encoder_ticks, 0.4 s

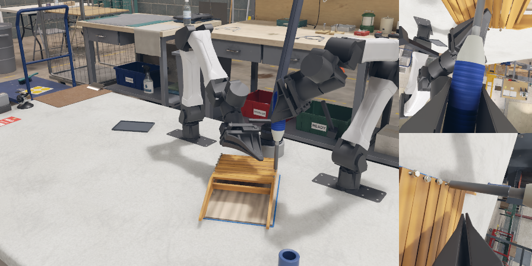R joints 66 -1 137 -15 102 87, 235 107 106, 53 68 -50, 17 50 85, 3. L joints 12 -35 118 66 35 -55, 215 144 226, 11 -87 -49, 99 12 1, 37. Camera 1150 657 618, -71 -59 -38, -64 77 -2
2795,2037,3602,1879,3203,3037,3,2186,1645,3393,2801,2443,1426,37

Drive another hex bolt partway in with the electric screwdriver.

2795,2037,3602,1879,3203,3037,2,2186,1616,3393,2801,2443,1427,27
